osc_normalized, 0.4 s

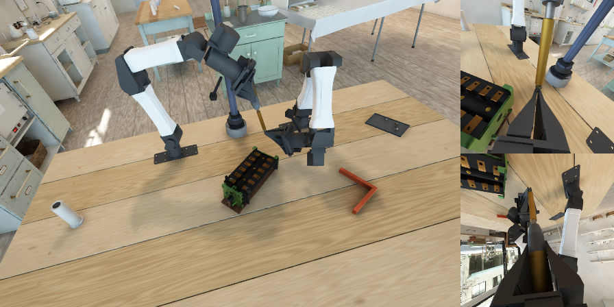R 177 39 274, 25 75 -61, -95 32 1, 30. L 194 84 119, -58 -75 -32, -79 61 0, 3. Camera 820 -148 682, -70 9 -70, 23 97 -11

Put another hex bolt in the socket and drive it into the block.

[-0.001, 0.004, 0.006, 0.002, 0.001, 0.005, 0.34, -0.002, 0.001, 0.018, -0.015, -0.034, -0.004, 1.00]
